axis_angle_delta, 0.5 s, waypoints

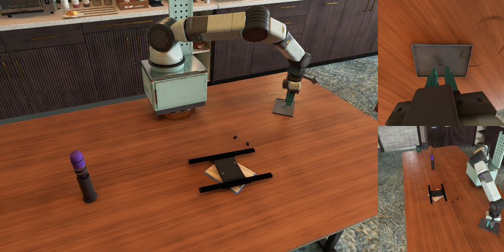R 190 529 799, 0 0 -100, -86 51 0, 20. Camera 1099 -329 1505, -76 28 -59, 35 94 -1

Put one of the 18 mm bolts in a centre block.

position: 0.0 0.2 -2.2; rotation: -0.03 0.05 1.00 0.7; gripper: 1.1
